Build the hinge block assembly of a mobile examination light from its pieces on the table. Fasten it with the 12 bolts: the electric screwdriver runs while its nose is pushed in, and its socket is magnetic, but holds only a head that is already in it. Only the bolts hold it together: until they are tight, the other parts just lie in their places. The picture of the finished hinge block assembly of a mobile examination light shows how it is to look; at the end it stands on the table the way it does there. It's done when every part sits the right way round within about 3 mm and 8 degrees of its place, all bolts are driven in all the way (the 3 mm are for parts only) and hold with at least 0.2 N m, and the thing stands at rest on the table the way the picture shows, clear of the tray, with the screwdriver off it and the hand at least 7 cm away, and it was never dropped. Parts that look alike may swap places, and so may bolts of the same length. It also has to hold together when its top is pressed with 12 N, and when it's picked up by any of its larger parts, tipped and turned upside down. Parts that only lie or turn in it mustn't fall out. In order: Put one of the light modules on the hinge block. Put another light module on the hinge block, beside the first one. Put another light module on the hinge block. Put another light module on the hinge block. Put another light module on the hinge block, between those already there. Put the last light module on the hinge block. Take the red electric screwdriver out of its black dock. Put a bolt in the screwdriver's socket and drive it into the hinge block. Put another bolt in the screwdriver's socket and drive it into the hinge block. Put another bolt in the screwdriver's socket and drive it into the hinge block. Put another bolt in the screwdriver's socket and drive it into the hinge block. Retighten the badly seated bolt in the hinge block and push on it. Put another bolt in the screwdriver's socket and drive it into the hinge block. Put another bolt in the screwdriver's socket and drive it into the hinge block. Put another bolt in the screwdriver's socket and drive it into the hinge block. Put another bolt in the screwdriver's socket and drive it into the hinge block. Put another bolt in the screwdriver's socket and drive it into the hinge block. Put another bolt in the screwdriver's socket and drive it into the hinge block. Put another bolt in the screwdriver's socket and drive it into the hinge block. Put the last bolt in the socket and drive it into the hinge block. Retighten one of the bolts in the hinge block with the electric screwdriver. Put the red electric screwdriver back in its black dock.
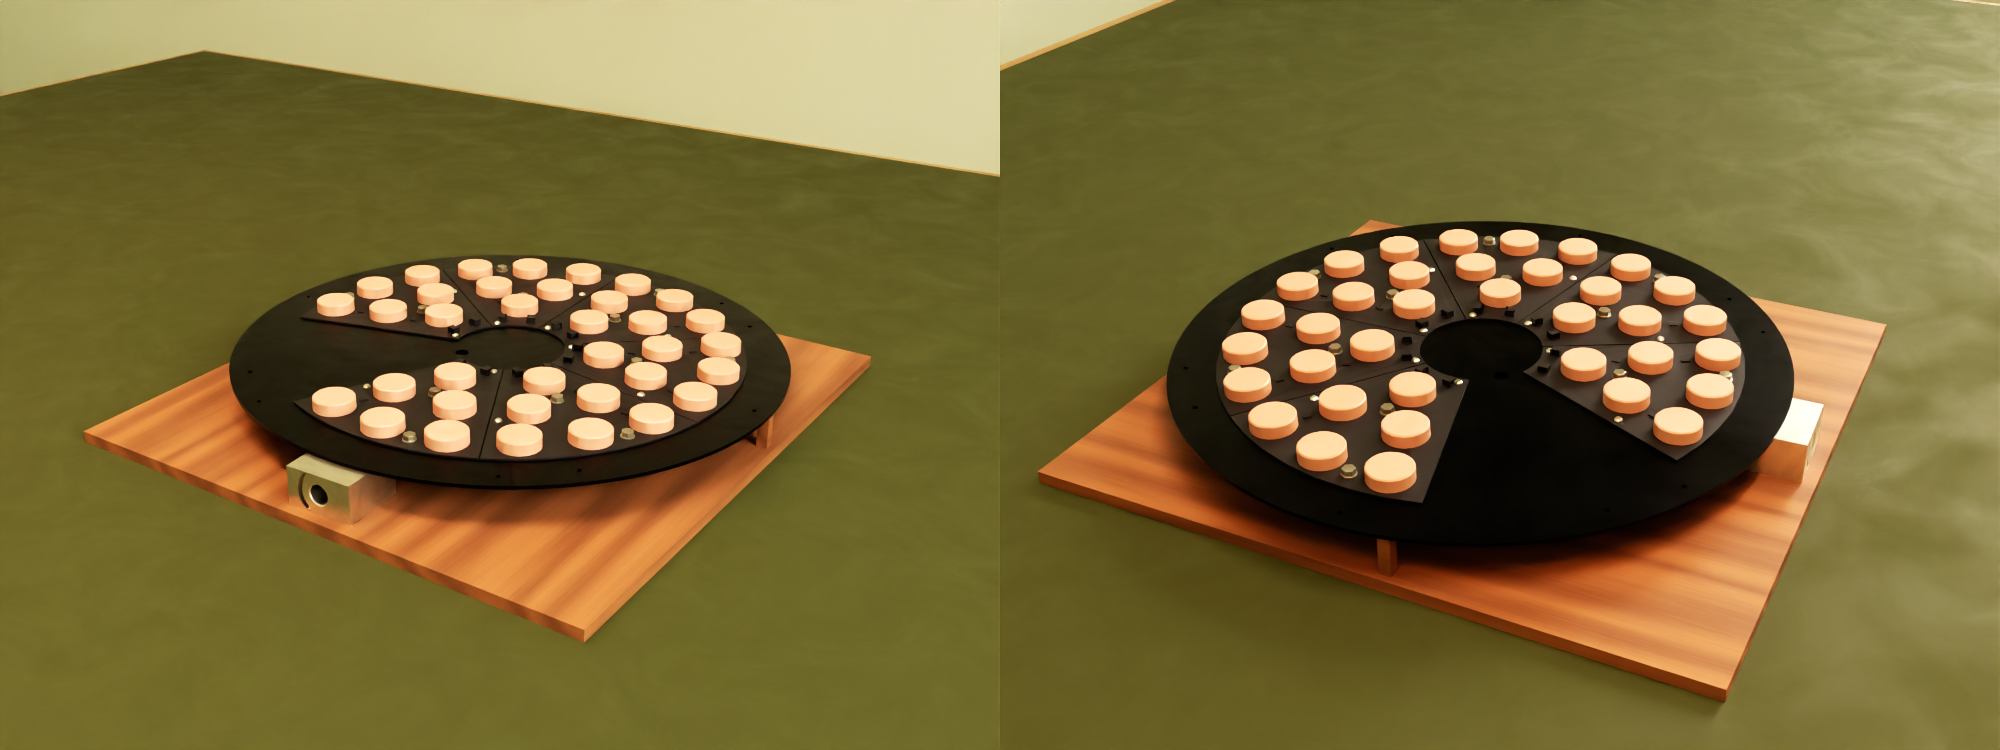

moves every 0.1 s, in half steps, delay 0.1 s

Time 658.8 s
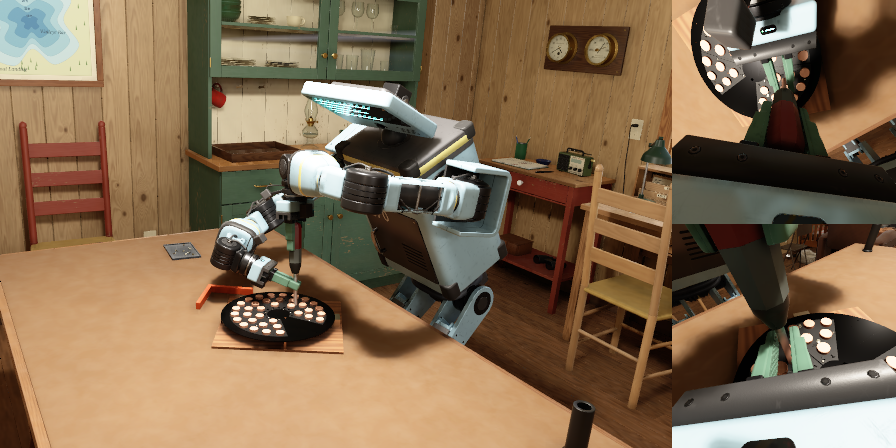C517 R483666628593531482486484402024e451643713 L479641633504598483554512583032e517585577

L500506500500500500500
hold
hold
hold
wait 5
R494498502500504500500
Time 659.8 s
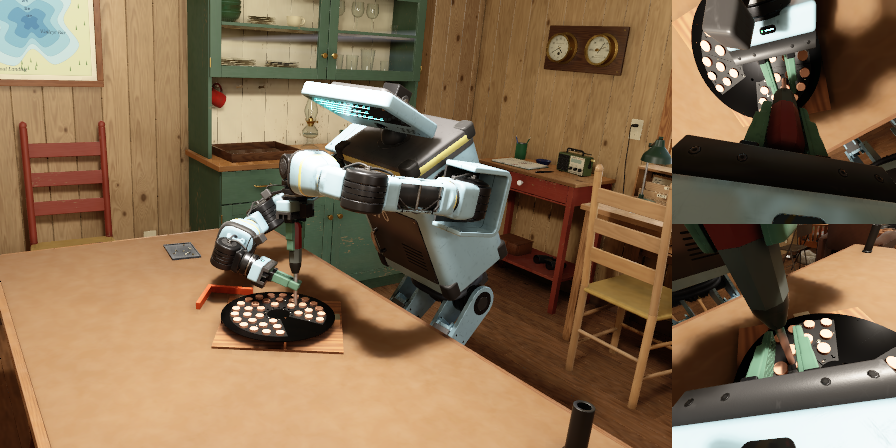C517 R483666628593531482486484402024e451643713 L479642633504598483554512583032e517585577

R487496503500510500500
R477494507502520499500
R468490512502530496500
R466490519502538493500
R466490525502542493500
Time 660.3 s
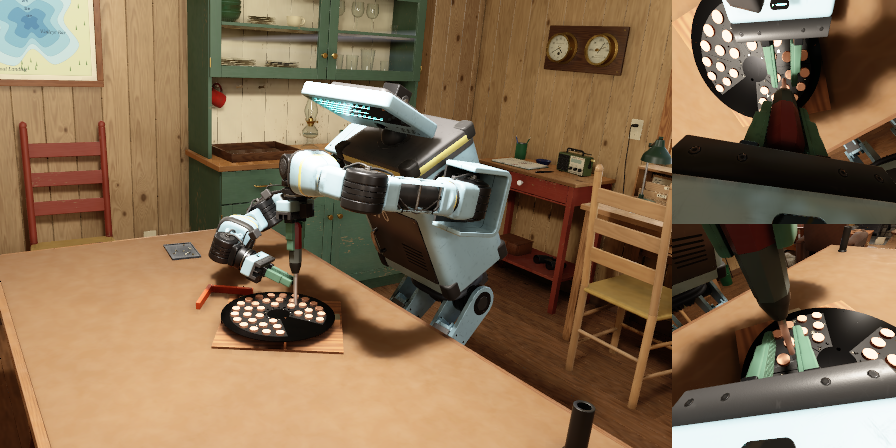C517 R476664631588529461464486408024e451644726 L478642633504598483554512583032e517585577

R470490529503542495500e503496598
R474490534503542495500
R479492537502540493500
R480494538501540492500
R486494539501538492500
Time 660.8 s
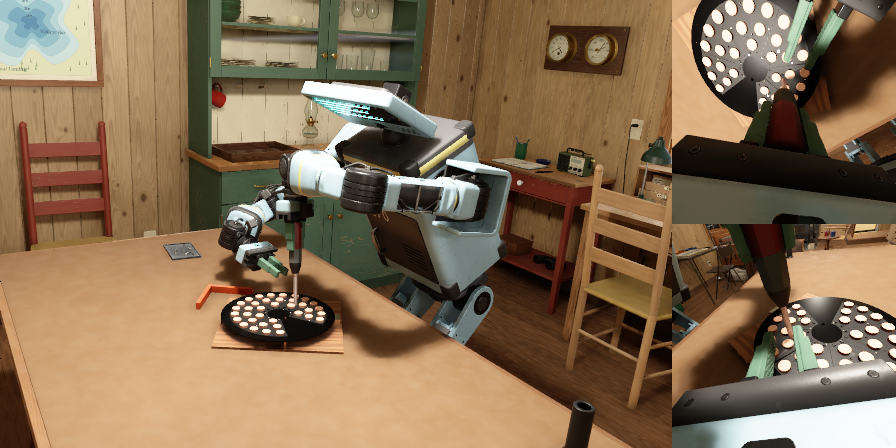C517 R469661641568525431430491429024e454642753 L478642633504598483554512583032e517585577

R490494540499536493500
R496494541500532494500
R497494540500530494500
R498494531500522494500
R499496520499514496500
